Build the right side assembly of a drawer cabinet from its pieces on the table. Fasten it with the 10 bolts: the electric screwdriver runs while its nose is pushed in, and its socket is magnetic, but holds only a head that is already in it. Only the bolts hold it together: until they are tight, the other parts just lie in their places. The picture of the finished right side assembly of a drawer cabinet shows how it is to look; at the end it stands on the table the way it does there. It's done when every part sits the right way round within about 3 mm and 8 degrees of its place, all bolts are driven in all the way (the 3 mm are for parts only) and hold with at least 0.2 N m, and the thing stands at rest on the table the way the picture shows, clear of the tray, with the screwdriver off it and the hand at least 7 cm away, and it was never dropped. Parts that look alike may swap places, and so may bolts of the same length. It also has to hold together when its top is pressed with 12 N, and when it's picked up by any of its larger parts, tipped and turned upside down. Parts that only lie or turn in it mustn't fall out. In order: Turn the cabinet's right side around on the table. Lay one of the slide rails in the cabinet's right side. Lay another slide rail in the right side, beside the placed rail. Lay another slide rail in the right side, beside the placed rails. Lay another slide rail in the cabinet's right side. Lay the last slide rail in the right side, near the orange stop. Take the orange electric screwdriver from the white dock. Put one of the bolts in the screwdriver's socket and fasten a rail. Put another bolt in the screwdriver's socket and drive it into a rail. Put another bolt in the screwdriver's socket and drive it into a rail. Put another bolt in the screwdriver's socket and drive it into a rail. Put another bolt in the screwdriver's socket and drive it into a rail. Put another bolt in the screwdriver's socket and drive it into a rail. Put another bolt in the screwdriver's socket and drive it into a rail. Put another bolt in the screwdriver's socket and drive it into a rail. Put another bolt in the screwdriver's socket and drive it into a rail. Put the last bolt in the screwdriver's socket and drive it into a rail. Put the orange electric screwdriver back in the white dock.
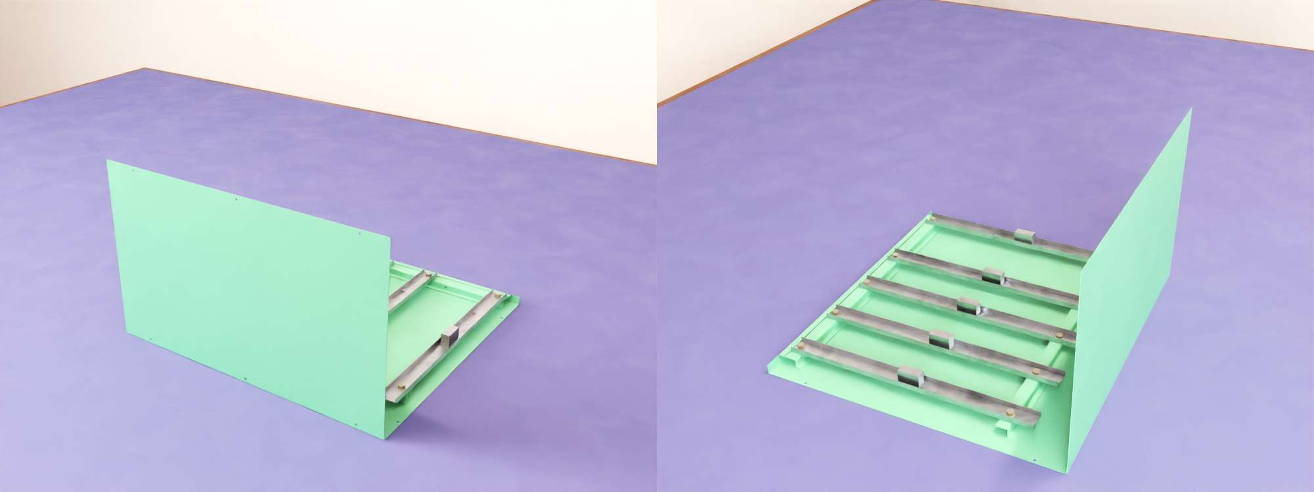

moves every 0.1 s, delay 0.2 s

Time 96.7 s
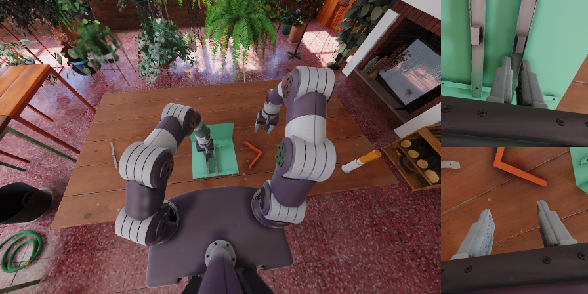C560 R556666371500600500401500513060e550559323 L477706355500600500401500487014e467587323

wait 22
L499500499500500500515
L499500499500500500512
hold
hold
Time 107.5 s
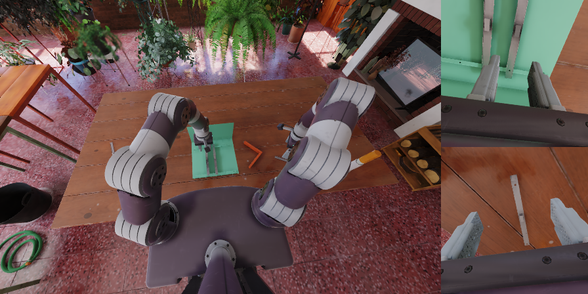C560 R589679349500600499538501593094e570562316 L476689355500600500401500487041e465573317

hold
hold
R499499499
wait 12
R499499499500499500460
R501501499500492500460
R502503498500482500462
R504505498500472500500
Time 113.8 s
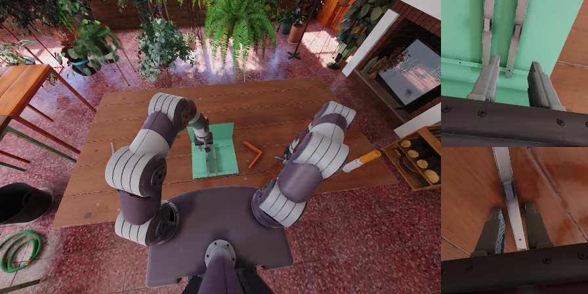C560 R599708346500600500464500407030e583586324 L476689355500600500401500487041e466573318

R499498499
hold
hold
hold
hold
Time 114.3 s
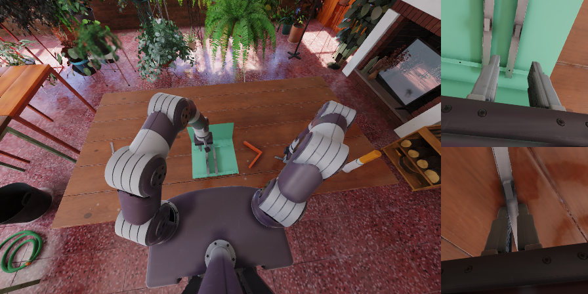C560 R599708346500600500464500407014e583586323 L476689355500600500401500487041e465573317

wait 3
R499498499 L499499499
R498491499 L486497496
R497482500500501500500 L468494491
R484477502500505500500 L455491487
R466478504500510500500 L449489485
R454483506500514500500 L447488486
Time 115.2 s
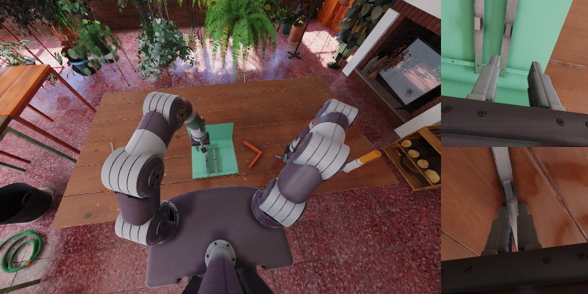C560 R597703346500600500462500407014e579580322 L468687353500600500401500487041e458570316

R449489507500516501500 L446487485
R447493507500516501500 L450488486
R446494506500517501500 L457491487
R445495506500517501500 L472494491
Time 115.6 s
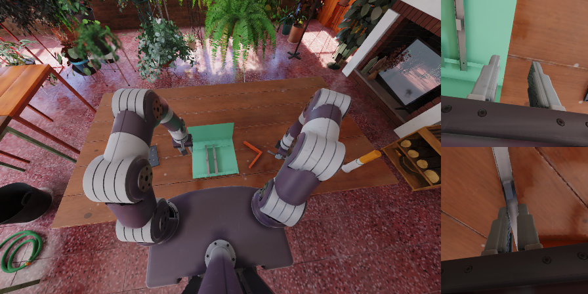C560 R579697349501600500444500417014e566574326 L446682347501600500401501487041e445564311

R445495506500517501500 L488497496
R445496506500516501500
R446496506500516501500
R446496506500517501500 L500500499500501501500
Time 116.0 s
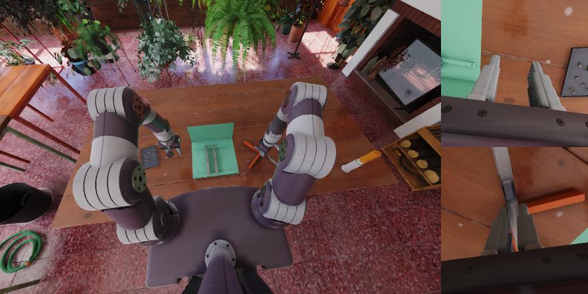C560 R556695352501600500425501434014e550572328 L437680344501600500401501487041e441562310

R445496507500517501500
R445495506500517501500
R446495506500517501500
R447495506500517502500
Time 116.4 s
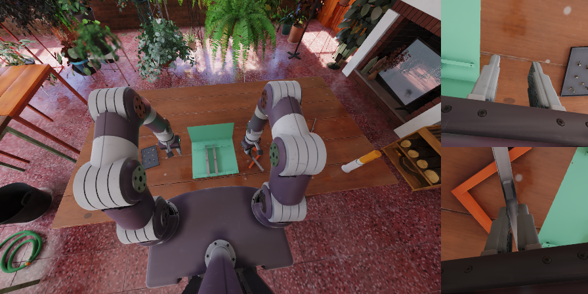C560 R531693355502600499410501457014e534571328 L437680344500600500401500488041e442562310

R448496507501517502500
R453498507501515501500
R460499505500512501500
R472502503500508501500
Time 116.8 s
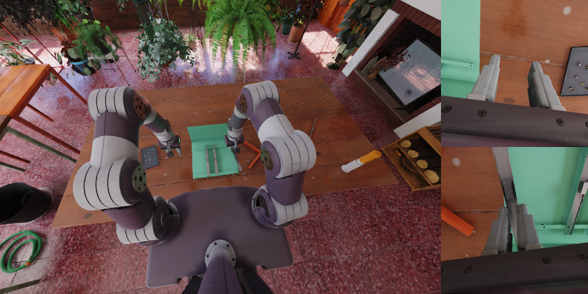C560 R512692357502600500403501477014e521573327 L437680344500600500401500488041e442562310

R483506501500505501500
R493506500
hold
hold
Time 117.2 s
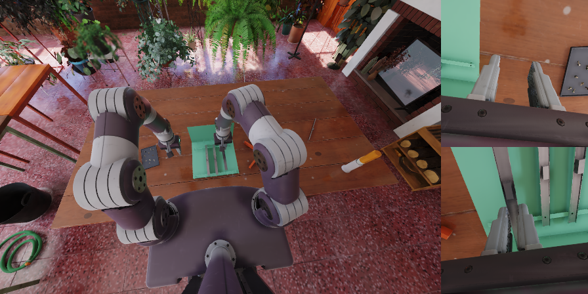C560 R501693359501600499401501488014e516576327 L437680344500600500401500488041e442562310

hold
hold
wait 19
R501504499
R503515499
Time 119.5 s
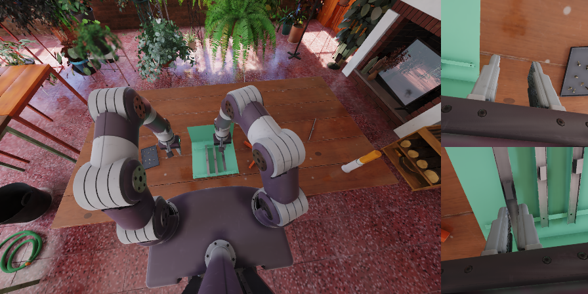C560 R501694359501600499401501488014e516576327 L437680344500600500401500488041e442562310

R504521500
R502520500
R501515500
R500511499
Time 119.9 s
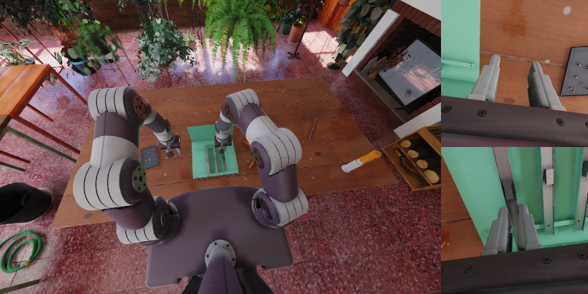C560 R502701359501600499401501488014e515582330 L437680344500600500401500488041e442562310

R500507499
R500504499
R501502499
hold
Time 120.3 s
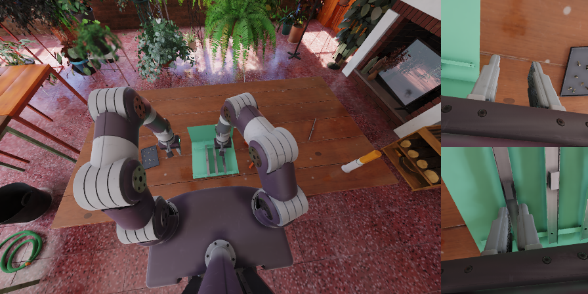C560 R502705359501600499401501488014e514585331 L437680344500600500401500488041e442562310

hold
R500499499
hold
hold
R500500500
R501501500
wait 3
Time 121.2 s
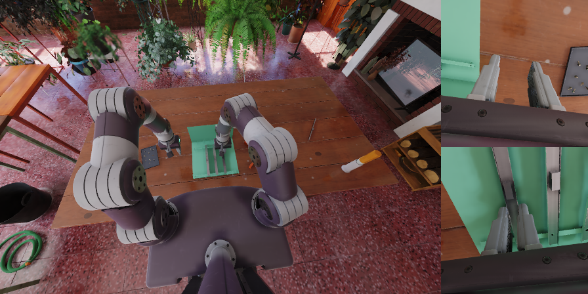C560 R502706359501600500401501487014e515586331 L437680344500600500401500488041e442562310

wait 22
R500500499500500500515
R500500499500500500512
R500500499
hold
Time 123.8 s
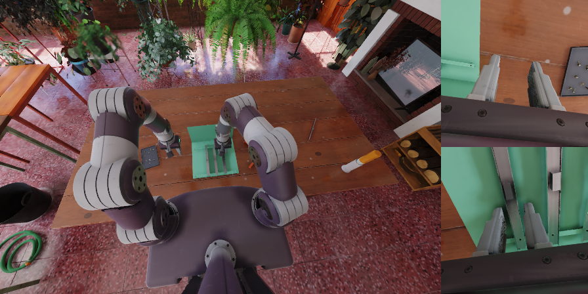C560 R502706359501600499401501488025e514586331 L437680344500600500401500488041e442562310

hold
R501495500
R501489500
R501480499
R501473499500500500515
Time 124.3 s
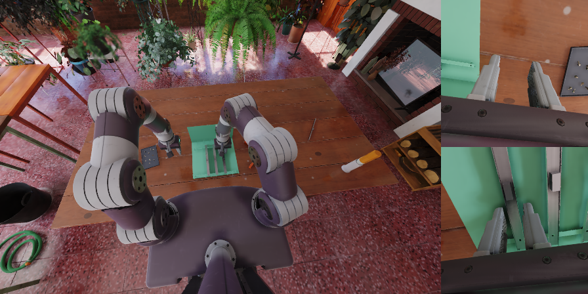C560 R502705359501600500401501487026e515584331 L437680344500600500401500488041e442562310

R501466499
R501463499
R501474498
hold
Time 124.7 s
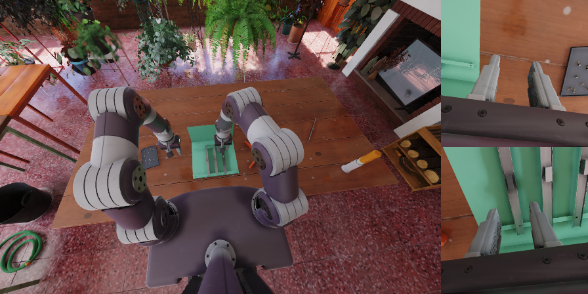C560 R502693359500600500401500487041e517573326 L437680344500600500401500488041e442562310

hold
hold
hold
hold
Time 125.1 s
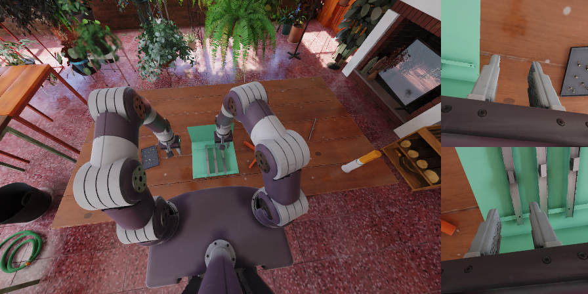C560 R502688359501600500401501487041e517571325 L437680344500600500401500488041e442562310

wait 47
R501498498
R501493492
R502488486
R503485482
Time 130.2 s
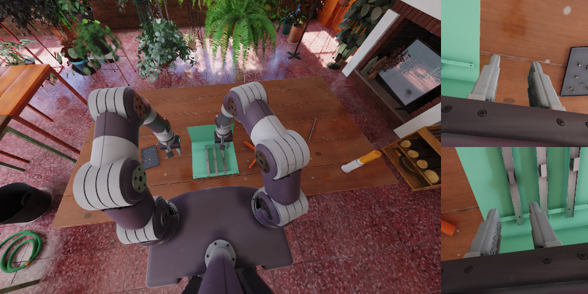C560 R502688358501600499401501488041e517570324 L437680344500600500401500488041e442562310

R503486481
R502488484
R501492488
R501496494
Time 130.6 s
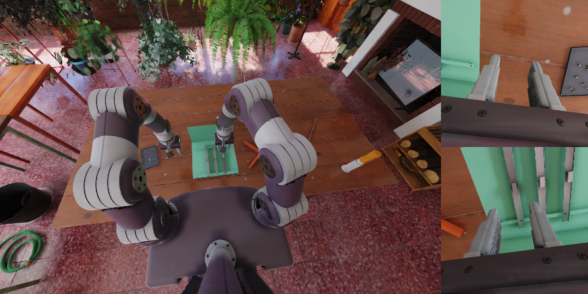C560 R503682351501600500401501487041e518564319 L437680344500600500401500488041e442562310

hold
hold
hold
B501501500
